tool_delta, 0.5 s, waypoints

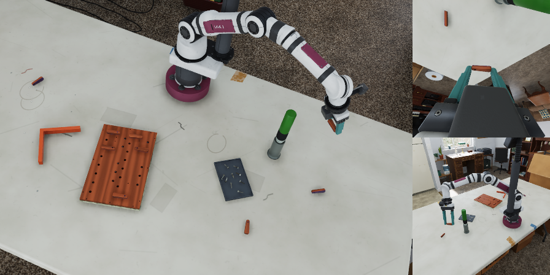R 520 1043 813, 32 92 21, -36 -9 93, 46. Camera 1255, 9 82 57, 99 -11 0

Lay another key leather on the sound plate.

R660460403517513548490
